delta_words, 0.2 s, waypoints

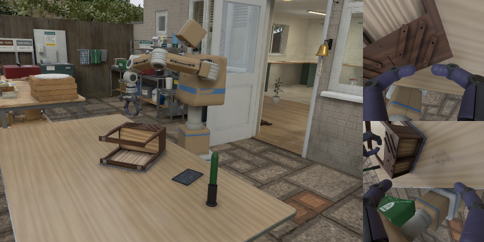R -313 374 1908, 19 75 -63, -14 66 74, 103, tips 0 -61 146, 0 59 147. L -284 444 1614, 3 100 0, -76 2 65, 23, tips 0 20 129, 0 -20 130. Base. Camera 654, 1 28 96, 100 -4 0

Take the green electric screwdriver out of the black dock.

R left 6 away 5 tipaway 6 cw 4 tipright 2 close 14t500505500i500489500 L right 11 up 9 near 7 tipaway 5 ccw 23 open 1t500500500i500500500 B500500500
